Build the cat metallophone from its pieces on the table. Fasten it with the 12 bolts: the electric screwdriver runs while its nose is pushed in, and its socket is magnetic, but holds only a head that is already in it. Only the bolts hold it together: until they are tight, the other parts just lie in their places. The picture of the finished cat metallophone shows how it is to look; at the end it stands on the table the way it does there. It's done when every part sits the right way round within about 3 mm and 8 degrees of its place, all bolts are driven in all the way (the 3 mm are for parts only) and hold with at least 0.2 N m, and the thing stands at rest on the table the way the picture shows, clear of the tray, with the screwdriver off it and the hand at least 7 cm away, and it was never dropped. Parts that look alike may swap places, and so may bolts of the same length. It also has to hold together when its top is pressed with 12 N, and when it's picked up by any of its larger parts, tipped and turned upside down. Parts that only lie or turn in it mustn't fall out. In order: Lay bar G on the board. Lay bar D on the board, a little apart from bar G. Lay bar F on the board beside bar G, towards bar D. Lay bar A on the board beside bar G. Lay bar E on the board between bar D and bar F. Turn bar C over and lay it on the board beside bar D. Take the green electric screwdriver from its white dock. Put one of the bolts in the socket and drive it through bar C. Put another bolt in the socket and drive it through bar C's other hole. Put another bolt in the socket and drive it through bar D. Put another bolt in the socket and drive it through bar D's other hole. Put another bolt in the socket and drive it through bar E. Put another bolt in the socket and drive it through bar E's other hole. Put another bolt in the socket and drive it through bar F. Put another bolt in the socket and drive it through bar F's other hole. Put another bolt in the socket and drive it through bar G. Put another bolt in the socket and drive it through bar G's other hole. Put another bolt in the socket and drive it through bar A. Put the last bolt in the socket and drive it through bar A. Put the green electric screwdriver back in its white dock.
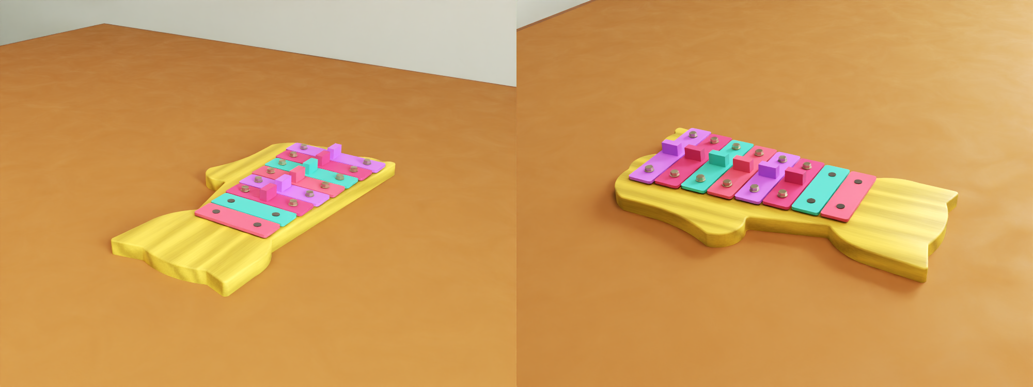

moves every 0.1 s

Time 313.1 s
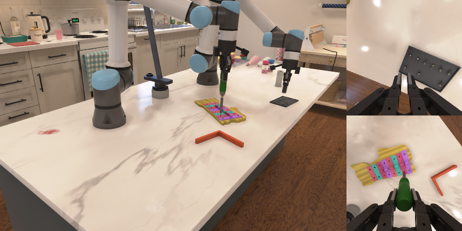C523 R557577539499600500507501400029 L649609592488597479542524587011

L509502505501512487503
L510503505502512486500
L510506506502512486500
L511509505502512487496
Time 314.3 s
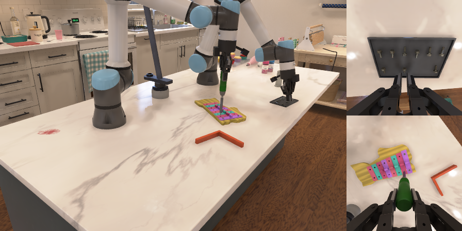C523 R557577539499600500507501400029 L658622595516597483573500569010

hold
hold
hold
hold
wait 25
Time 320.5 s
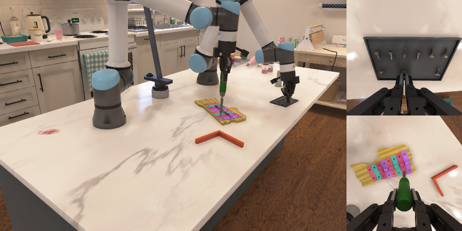C523 R557578539499600500507501400029 L659624595516597483573500569003

hold
R499500501
hold
R500500500
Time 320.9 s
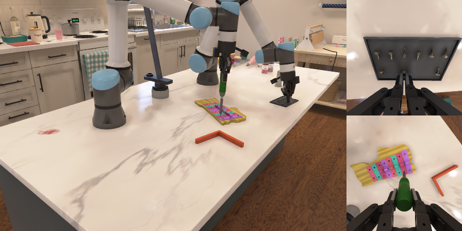C523 R557578539499600500507500400029 L659624595516597483573500569003

hold
hold
R500501500
hold
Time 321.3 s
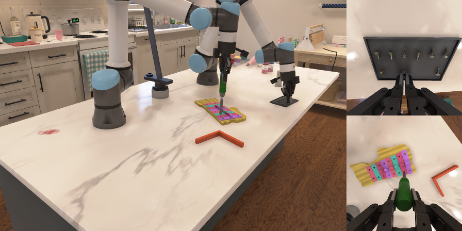C523 R557579539499600500507500400029 L659624595516597483573500569003

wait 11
R500500500
R500501500
R501502500
R501502500
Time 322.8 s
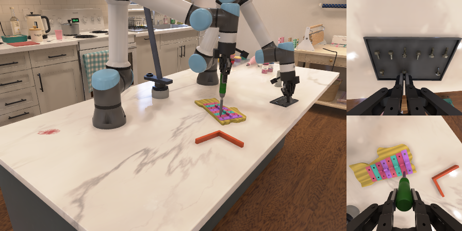C523 R557580539499600500507501400029 L659624595516597483573500569003

R500501500
R500501500
R500501500
hold
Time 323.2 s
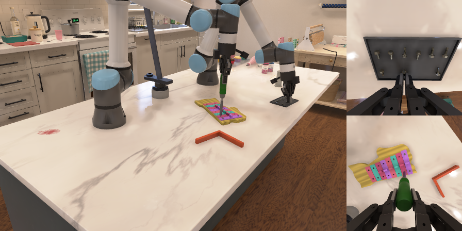C523 R557580539499600500507500400029 L659624595516597483573500569003

hold
hold
hold
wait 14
R500501500 L500498500
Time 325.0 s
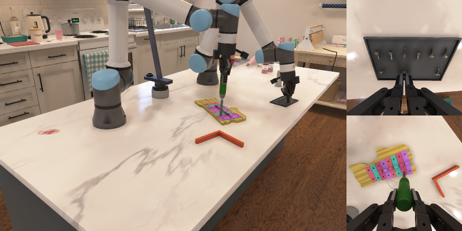C523 R557580539499600500507500400029 L659624595516597483573500569003

R500503500 L500491500
R500504500 L500482500
R500505500 L498471498500498502500
R500505500 L496465496500495506500
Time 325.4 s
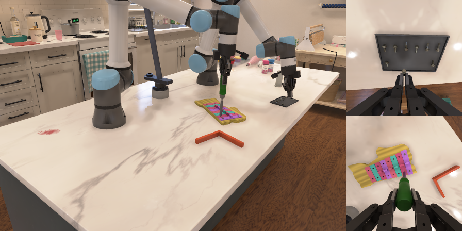C523 R557581539499600500507500400029 L658614594515597482571502571003

R500505500 L492472495501492510500
L488482493501489514500
L487489492501488515500
R499504500 L487493491501488515500
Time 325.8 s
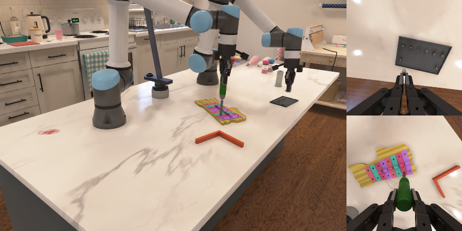C523 R557581539499600500507500400029 L653607591498599485557513581003

R499505500 L487497491501488515500
L487499492500489514500
L486501492500489515500
R500505500 L486501492500488515500
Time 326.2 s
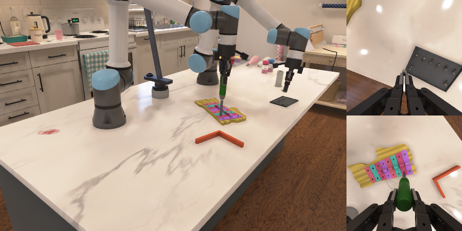C523 R557582539499600500507500400029 L648606587482597484540522589003

L487501492501488514500
R500505500 L487500492501488514500
R499505500 L487501491500488515500
L488500491500488515500
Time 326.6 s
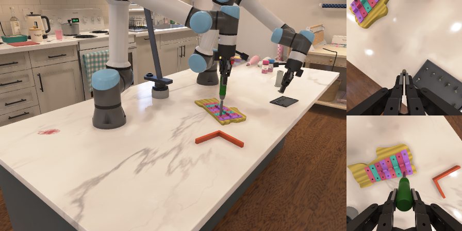C523 R557582539499600500507500400029 L642606584465592480518527594003

R499505500 L487501491500488515500
R500505500 L487501491500488514500
L486501491500488515500
L487500491500488515500
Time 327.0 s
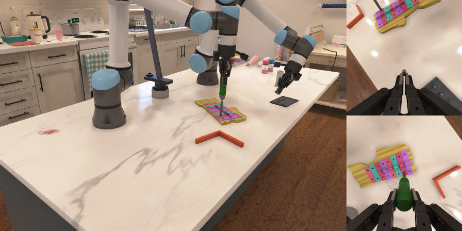C523 R557582539499600500507500400029 L636606580451583473494528596003

L487500491501488515500
L488500491501489514500
L488500492500488514500
L488500492500488514500
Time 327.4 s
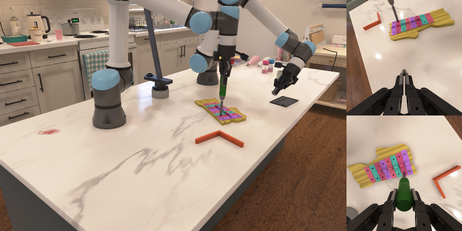C523 R557582539499600500507500400029 L630606575439569462468522592003

L488500491500488514500
L488500490500488515500
L488500491500488514500
L488500491500488514500
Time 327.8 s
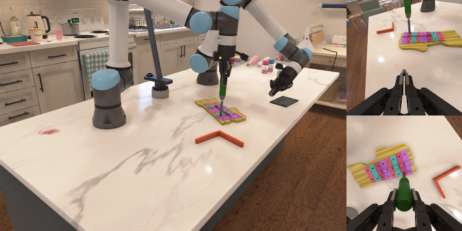C523 R557582539499600500507500400029 L624606571433556451448513585003

L488500491500489514500
L489500492500489513500
L492500494500491511500
L494500495500493508500
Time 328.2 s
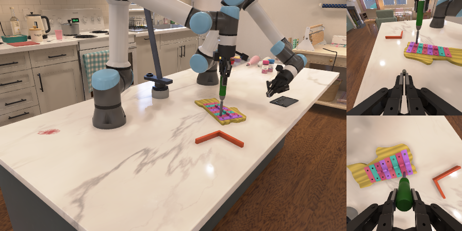C523 R557582539499600500507500400029 L621606568432545442436503577003

hold
hold
hold
hold
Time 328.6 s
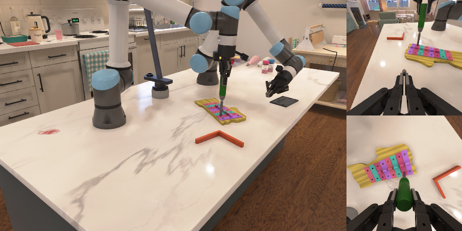C523 R557582539499600500507500400029 L620606567433543440434501575003

hold
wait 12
R500502500
R500499500
R499496500
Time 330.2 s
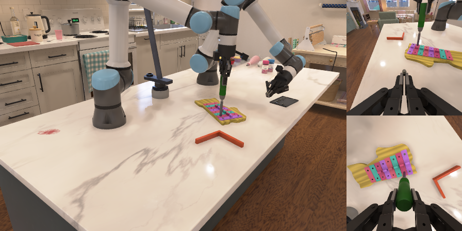C523 R557582539499600500507500400029 L620606567433543440434501575003

R499494500
R500489500
R500481500
R501473501
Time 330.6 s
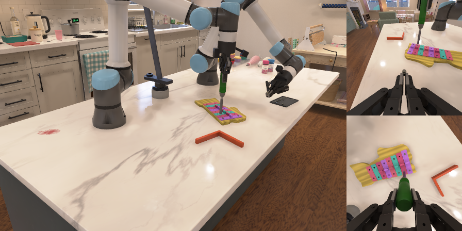C523 R557577539499600500507500400029 L620606567433543440434501575003

R506464502500499500500
R514460505500497500500
R526465511500495501500
R536473516500493501500
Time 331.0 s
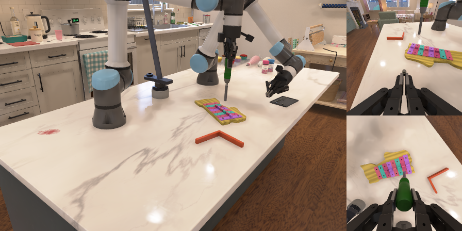C523 R563562542499600500511500401029 L620606567433543440434501575003

R542483517500492500500
R546489518501491499500
R547492519501491499500
R547491520500491499500
